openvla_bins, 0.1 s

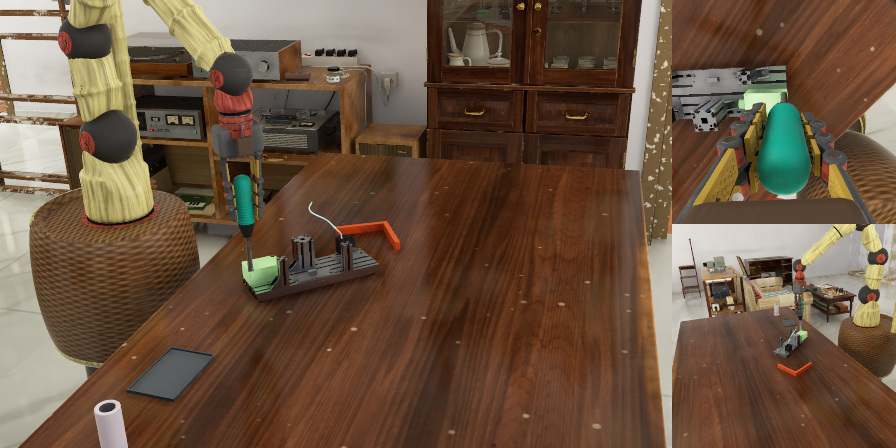R -187 -31 1651, 5 92 40, -91 20 -36, 36. Base. Camera 809, -4 -92 -39

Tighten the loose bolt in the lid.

128 128 128 128 128 128 50 128 128 128
